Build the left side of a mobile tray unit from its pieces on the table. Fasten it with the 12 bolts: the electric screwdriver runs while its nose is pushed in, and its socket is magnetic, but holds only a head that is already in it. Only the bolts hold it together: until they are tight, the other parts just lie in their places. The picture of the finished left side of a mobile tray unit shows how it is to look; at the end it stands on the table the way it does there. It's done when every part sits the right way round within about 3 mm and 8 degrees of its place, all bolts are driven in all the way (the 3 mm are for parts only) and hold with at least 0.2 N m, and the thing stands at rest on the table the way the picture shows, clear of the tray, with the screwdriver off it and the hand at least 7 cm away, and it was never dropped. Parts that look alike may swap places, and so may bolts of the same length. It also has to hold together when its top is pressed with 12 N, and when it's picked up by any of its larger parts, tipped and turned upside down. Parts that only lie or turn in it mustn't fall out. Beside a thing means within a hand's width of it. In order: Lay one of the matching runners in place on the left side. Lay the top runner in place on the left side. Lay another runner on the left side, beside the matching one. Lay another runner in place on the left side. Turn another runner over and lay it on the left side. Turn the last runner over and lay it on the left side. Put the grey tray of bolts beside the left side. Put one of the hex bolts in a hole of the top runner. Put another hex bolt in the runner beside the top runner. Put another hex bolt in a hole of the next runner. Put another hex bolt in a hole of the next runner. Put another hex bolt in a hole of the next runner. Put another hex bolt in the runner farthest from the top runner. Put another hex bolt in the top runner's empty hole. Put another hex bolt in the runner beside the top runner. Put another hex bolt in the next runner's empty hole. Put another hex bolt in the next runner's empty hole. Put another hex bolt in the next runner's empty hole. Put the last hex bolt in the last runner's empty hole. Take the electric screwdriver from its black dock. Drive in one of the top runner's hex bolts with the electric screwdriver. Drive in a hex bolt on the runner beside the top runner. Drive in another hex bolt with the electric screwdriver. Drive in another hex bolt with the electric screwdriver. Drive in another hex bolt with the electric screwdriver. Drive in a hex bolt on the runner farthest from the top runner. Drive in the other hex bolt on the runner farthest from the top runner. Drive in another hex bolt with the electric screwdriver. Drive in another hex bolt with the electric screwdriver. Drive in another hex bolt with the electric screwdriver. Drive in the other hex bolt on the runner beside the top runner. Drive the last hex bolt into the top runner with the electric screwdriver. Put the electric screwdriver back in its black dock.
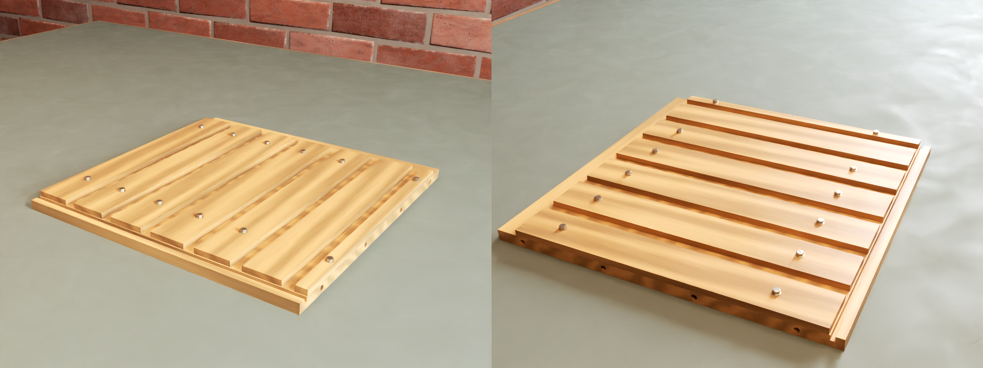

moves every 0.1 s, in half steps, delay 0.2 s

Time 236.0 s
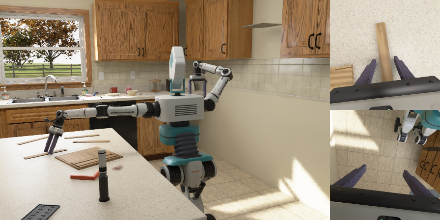C510 R570575883499600500407499463128e622528832 L302648722468590471433500574049e396579722

hold
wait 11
L498500502
L498492502
L500472500
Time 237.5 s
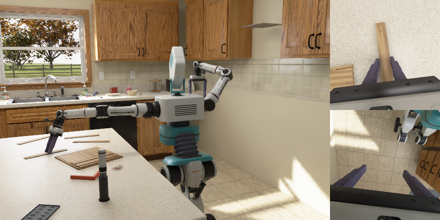C510 R570575883500600500407499463128e622528832 L302648722469591471433500574036e396580723

L502450498
L500448498
L500458500
L500476500
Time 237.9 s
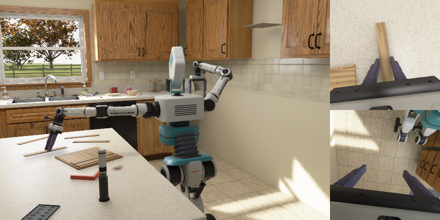C510 R570574883500600500407500464128e622528832 L302640722469591472433500574036e396579722

hold
hold
hold
hold
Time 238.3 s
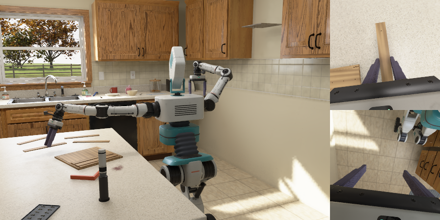C510 R570574883500600500407500463128e622528832 L302636722469591472433500574036e396579722

B498500500
B489500500
B474500500
B459500500
B449500499
